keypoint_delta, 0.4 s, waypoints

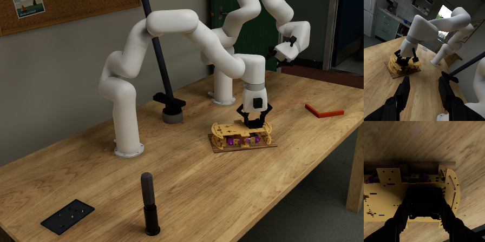R 267 728 1472, 0 100 0, 99 0 11, 57. L 409 556 1758, -68 9 -73, -67 -50 55, 56. Camera 815, -3 44 90, 100 6 0

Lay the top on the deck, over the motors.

R500503500509500501491500499 L500500500500500500500500500
